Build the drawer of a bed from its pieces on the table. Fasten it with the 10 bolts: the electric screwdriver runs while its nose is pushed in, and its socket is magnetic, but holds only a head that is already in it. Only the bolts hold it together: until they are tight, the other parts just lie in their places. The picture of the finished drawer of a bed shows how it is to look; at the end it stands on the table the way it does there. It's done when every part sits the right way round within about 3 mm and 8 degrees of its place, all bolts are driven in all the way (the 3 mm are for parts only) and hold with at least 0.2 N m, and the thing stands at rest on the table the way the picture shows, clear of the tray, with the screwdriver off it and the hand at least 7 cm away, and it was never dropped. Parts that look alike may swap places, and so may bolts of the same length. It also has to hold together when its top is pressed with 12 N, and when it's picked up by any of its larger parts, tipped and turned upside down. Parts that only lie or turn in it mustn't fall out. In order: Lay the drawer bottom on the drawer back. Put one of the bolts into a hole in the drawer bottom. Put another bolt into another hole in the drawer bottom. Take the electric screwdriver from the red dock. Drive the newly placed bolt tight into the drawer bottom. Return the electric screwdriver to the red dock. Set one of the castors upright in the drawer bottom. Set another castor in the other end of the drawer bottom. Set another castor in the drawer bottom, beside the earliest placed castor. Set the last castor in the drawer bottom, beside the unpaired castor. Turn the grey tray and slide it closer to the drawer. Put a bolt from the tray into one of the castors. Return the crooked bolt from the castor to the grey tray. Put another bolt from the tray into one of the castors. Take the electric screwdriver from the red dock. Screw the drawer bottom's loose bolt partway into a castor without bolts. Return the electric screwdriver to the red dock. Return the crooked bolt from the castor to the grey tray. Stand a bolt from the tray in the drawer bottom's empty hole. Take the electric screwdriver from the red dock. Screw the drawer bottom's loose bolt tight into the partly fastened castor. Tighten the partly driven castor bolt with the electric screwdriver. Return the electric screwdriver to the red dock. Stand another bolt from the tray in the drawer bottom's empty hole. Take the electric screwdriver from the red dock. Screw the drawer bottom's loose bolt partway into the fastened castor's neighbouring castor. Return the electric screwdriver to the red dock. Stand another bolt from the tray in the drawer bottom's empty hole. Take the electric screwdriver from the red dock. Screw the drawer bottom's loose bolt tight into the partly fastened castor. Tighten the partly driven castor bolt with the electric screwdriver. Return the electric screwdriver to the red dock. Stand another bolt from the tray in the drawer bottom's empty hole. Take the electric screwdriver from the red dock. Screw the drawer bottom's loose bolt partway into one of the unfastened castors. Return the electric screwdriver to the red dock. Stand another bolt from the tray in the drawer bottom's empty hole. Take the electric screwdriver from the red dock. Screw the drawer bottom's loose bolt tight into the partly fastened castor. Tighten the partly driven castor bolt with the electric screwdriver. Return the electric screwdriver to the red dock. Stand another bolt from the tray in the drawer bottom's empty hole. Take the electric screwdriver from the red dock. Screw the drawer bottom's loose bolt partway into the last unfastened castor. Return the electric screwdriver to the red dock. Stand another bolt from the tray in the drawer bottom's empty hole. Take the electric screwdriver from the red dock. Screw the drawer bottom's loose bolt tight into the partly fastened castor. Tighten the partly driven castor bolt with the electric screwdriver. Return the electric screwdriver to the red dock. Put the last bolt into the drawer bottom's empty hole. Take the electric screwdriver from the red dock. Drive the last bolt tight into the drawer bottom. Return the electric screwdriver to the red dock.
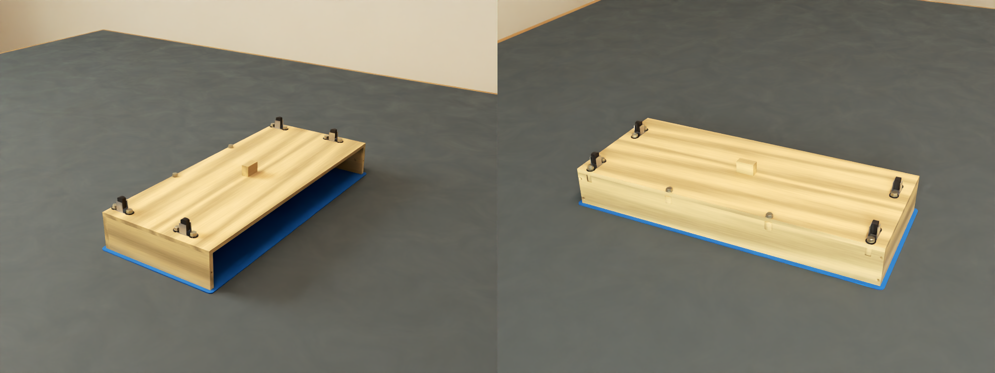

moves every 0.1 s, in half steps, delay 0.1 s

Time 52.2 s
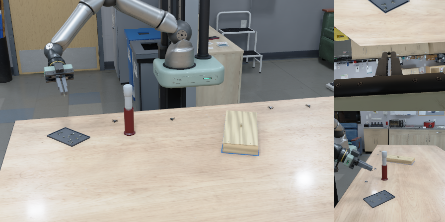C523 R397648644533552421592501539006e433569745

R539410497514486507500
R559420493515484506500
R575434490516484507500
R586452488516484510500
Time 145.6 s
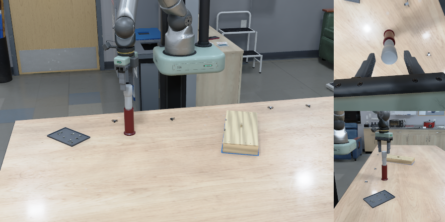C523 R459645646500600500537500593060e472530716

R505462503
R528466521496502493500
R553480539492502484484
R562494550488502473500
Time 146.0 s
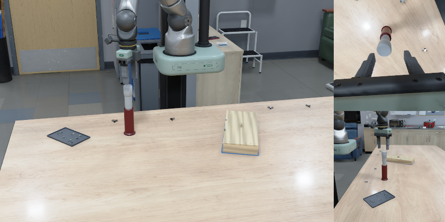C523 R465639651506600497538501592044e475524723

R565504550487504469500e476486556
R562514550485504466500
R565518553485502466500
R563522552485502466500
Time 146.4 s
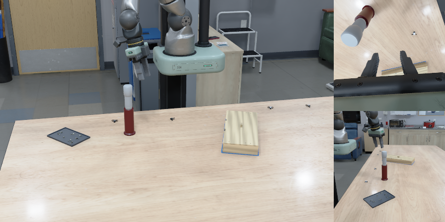C523 R477640661527596487540501591044e471522732

R562528547485502466500
R557536547485504466500
R551542543485504466500
R545552538484502464500e380596550
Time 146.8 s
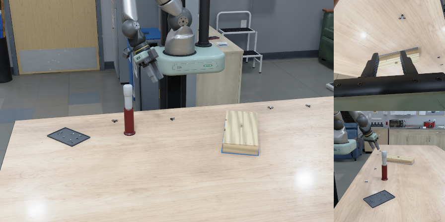C523 R492648672551582475543501590044e452530744

R539562535482502466500
R533568527483504467500
R528574518485504469500
R520578515485502469500
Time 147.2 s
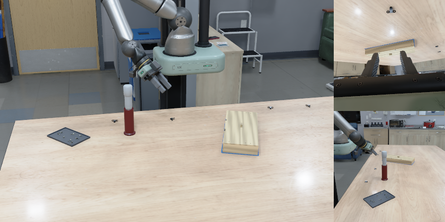C523 R499663678569563464545501589044e427561754

R513576513485502469500
R506570508487502475500
R503566503490502482500e481618531
R500554500495502491500
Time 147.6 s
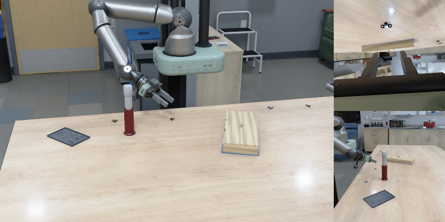C523 R501679680579544458547501588044e418593762

R499538498
R499522498500500500500
hold
hold
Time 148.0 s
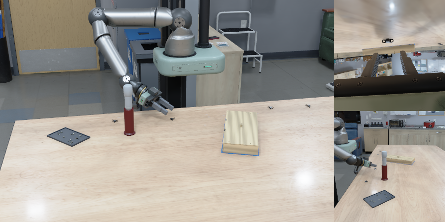C523 R501685680580542457547501588044e418600762

hold
hold
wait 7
R502500499500500500476
R507510496
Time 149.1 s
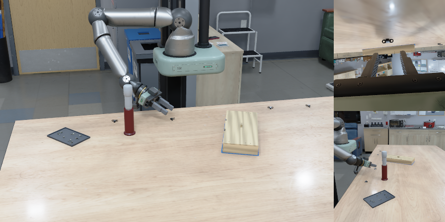C523 R501684680580543457547501588044e418599762

R512520493
R512524493
R509522492
R503518495
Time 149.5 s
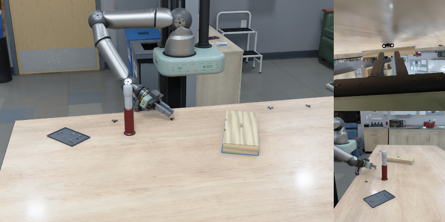C523 R503689679580542457547501588020e418604760

R500516497
R500512500
R500508500
hold
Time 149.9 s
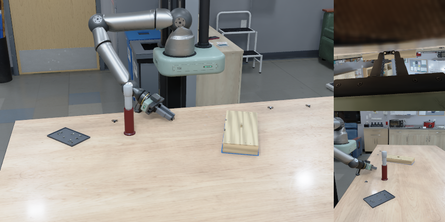C523 R504692678580542457547501588020e418607759

R498502501500500500480
hold
hold
R500502500
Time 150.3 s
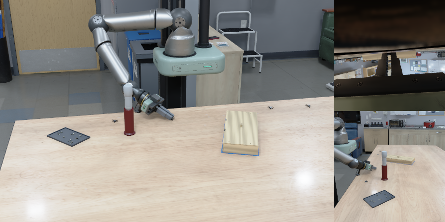C523 R503692678580542457547501588006e418607759

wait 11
R503486495501498502500
R510468487503496503500
R522464474505488509500
R533470462507480515500
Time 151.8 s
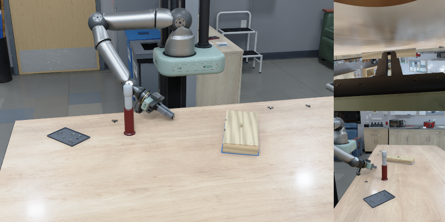C523 R505687676580544460545500589006e418599752

R538478458508476519500
R536484462508474522500
R533490465506472523500
R530490465505472522500
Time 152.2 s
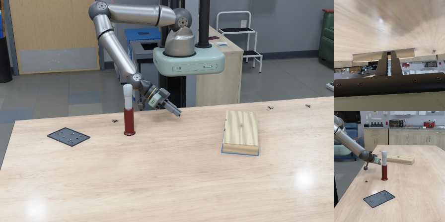C523 R513683668578559478527500596006e428581725

R532490466503472523500
R533492468503472523500
R532494466502474524500
R530494465502474524500
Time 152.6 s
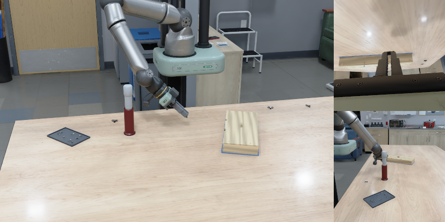C523 R520681660570572496505501600006e446567705

R530492465499472524500e588460437
R530494465498472523500
R530496465496472524500
R532496463496472524500
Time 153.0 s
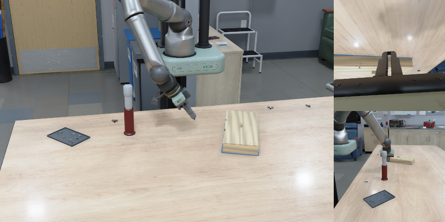C523 R527680653555583508484501599006e466559693

R532494463493472524500
R529490463493472524500
R530492465492474522500
R533494465489474522500
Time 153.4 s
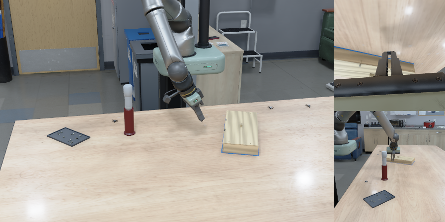C523 R534678644537592514463500593006e485554686

R533496468489472522500
R531496469489472522500
R529494466488472520500
R530494465487472519500
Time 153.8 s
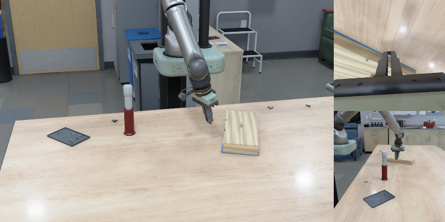C523 R541677637519597512444500583006e502553683

R533496465484472518500
R534496466484474518500
R533494468483474517500
R531496469483472517500e551498502
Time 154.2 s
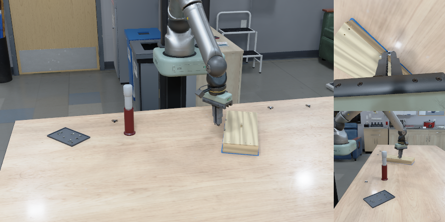C523 R548676630504600503428500570006e516552682

R529496469481472515500
R530496467480472514500
R530496467480472514500
R532496466479474512500
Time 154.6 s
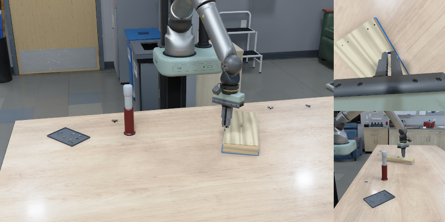C523 R555675622493599489415500552006e527552683

R533498465478474511500
R533496465479472509500
R532496466479472509500
R532498466478474508500
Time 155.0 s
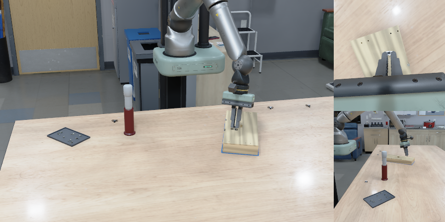C523 R562674615490595471406500533006e537553686

R536502462481478505500
R535504458484482503500
R526510466490488500500
R518518480496496501500
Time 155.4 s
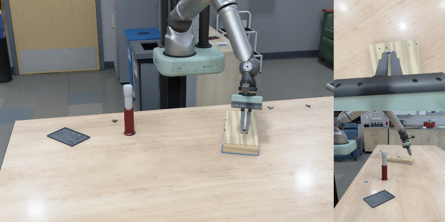C523 R569675606492590458402500518006e544557686

R510514490
hold
hold
hold
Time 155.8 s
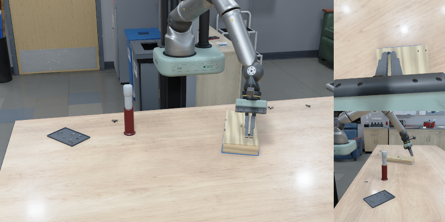C523 R571677604492590457402500517006e546559685

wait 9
R500502500
R500510500
R499520498
R499524498
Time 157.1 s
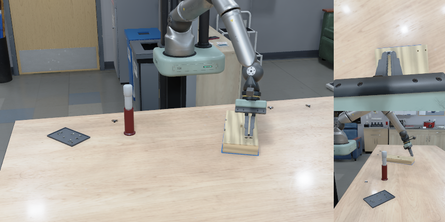C523 R571679604492590457402500517006e546561684

R500520500
R500514500
R500510500
hold
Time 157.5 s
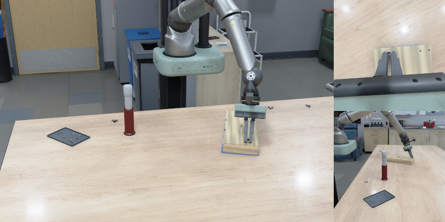C523 R571683604492590457402500518006e547563684

hold
hold
hold
hold
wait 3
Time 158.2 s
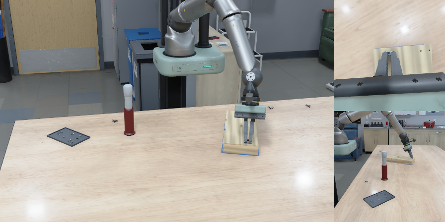C523 R571683604492590457402500518006e547563684

hold
R501502502500500500528
hold
hold
hold
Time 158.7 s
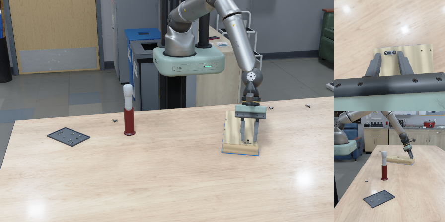C523 R571683604492590456402500517034e548563684

hold
hold
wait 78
R500496500
R498478501e483484501
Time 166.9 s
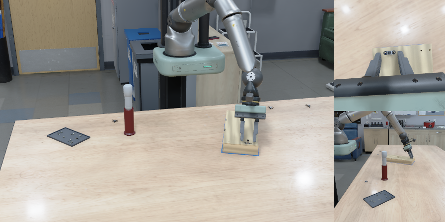C523 R571683604492590457402500518034e548563684

R500454500500498500510
R500432500502498499500
R501418502503496500500
R498408501503494500500
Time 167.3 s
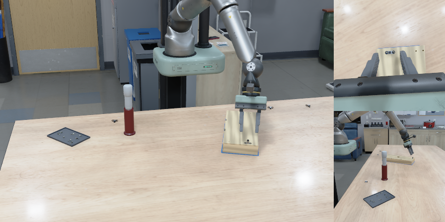C523 R571669605493590457401500516044e541554686

R494402502504494499500
R482404507507492499500
R472408513507490499500
R458416524507488499500
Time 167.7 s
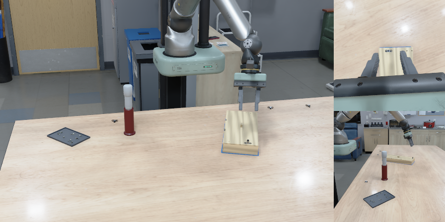C523 R567648606496592460400500509044e530542692

R446426535507488499500
R431442539507488499500
R422458541507488499500e427458540
R415474542507488499500
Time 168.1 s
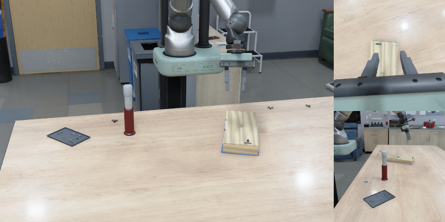C523 R553634614500594465400500500044e515530701

R412486544507490499500
R413494546508490501500
R415498544508488501500
R413502546508488501500
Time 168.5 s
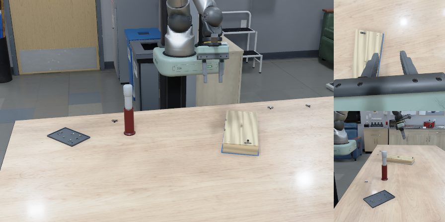C523 R534632624503595470400500491044e502524710

R413502548507490499500
R411502550507490499500
R411502550507488502500
R413500548507488502500
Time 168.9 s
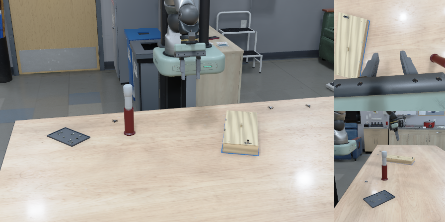C523 R514632635505597475402500482044e492521719

R414500547507488502500e452494539
R410502545508488501500
R410502545508488501500
R413502546507490502500
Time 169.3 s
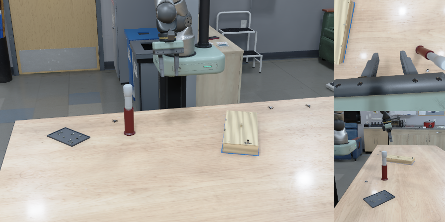C523 R495633645506598481404501473044e482520728

R412504547507490502500
R412504547507488502500
R412502547507488502500
R413502548507490502500
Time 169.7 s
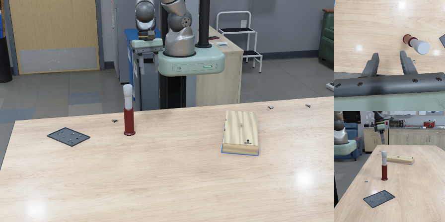C523 R477633654506599485406501466044e477520733

R412506547505490503500
R413514546505488503500e462512526
R419526543507488502500
R425544538507488502500
